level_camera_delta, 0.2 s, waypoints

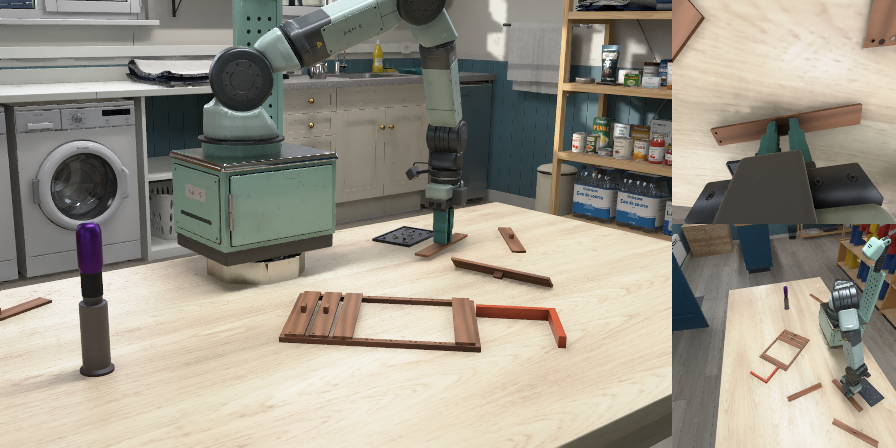R 240 454 1752, 0 100 0, -53 0 -85, 17. Camera 1243, 0 24 97, 100 -1 0

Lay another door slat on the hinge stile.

R509466456500524500495
